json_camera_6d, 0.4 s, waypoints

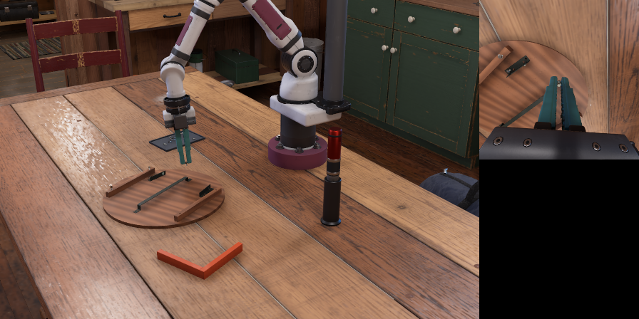R -145 -2 1674, 10 93 36, 98 -16 13, 6. Camera 1509, -2 -91 -41
{"arm": {"position": [-0.145, -0.002, 1.674], "rotation": [-0.176, -0.338, 0.925, 0.979, -0.158, 0.128], "gripper": 0.006}}

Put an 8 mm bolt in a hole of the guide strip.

{"arm": {"position": [-0.137, 0.026, 1.667], "rotation": [-0.158, -0.255, 0.954, 0.987, -0.072, 0.144], "gripper": 0.000}}
